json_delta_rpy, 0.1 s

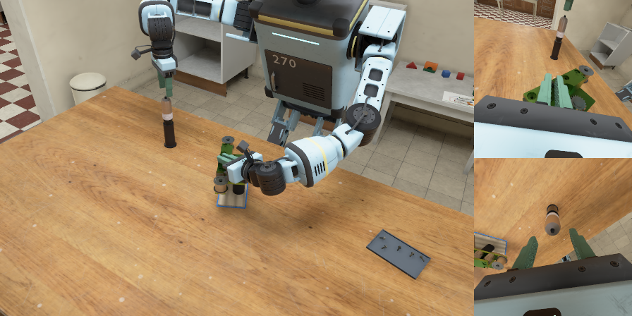R 443 -338 238, 0 -1 -100, -49 -87 1, 59. L 570 -14 155, -29 -92 -27, -95 30 0, 8. Base. Camera 1325 487 861, -68 -41 -61, -53 85 3

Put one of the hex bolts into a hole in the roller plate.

{"left": {"grip": 0.00}}
